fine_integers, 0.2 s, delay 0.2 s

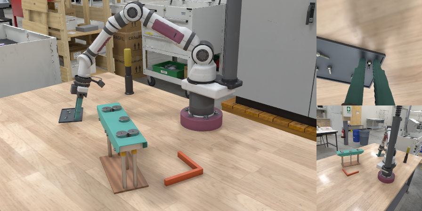R 350 -387 17, 24 -9 -97, 37 93 1, 13. Camera 1021 874 600, -62 -69 -36, -74 67 -2
34972,-38667,1678,5530,28367,-620,1261

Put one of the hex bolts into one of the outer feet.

34972,-38668,1678,5536,28369,-609,0
